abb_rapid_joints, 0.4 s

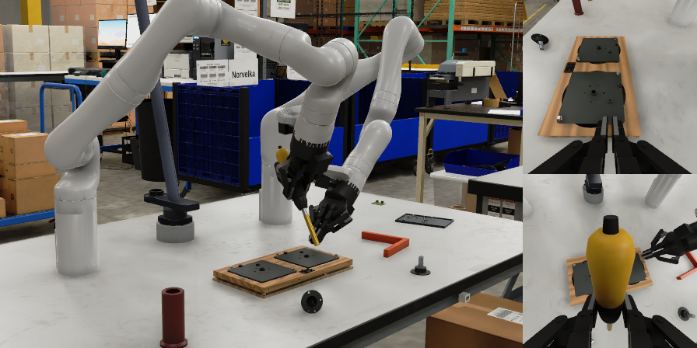R joints 24 46 10 61 -28 98 -24, 486 -60 981, -47 23 -85, 23 96 13, 31. L joints -36 55 -45 129 -41 14 136, 381 137 820, -1 -70 -71, -100 1 0, 5. Camera 1469 -1156 1275, -69 70 -18, 71 71 1
T_ROB_R: MoveAbsJ [23.6,46.5,10.1,61.0,-27.7,97.8,-24.4], vmax, fine, tool0;
T_ROB_R: g_MoveTo 30.8;
T_ROB_L: MoveAbsJ [-36.0,55.2,-45.3,129.2,-41.3,13.5,135.9], vmax, fine, tool0;
T_ROB_L: g_MoveTo 5.3;

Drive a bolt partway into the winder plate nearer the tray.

T_ROB_R: MoveAbsJ [23.4,48.1,8.9,70.1,-48.0,88.4,-41.7], vmax, fine, tool0;
T_ROB_R: g_MoveTo 0.0;
T_ROB_L: g_MoveTo 7.6;
